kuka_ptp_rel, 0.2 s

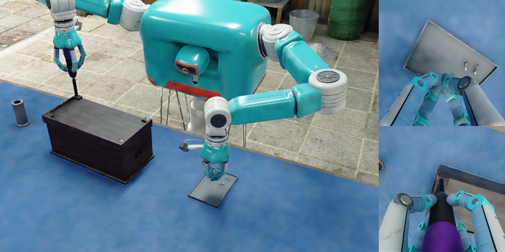R joints 98 85 -70 119 113 -95 -1, 382 -307 260, 1 0 -100, 52 85 1, 22, tips 0 -18 122, 18 0 122, 0 18 123, -18 0 122. L joints 77 59 -76 106 -93 81 -43, 454 228 61, 0 0 -100, -28 -96 0, 0, tips 0 6 124, 6 0 124, 0 -5 123, -5 0 123. Torso joints 358. Base. Camera 1286 547 837, -75 -36 -56, -43 90 0

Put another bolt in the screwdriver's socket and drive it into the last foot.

R: PTP_REL {A1 3.82, A2 0.10, A3 -2.24, A4 -1.00, A5 1.69, A6 -0.60, A7 -0.41}
R: GRIP(7.5)
L: PTP_REL {A1 0.62, A2 -0.12, A3 1.28, A4 -0.33, A5 1.72, A6 0.20, A7 6.58}
SET_torso({t1 -4.2})
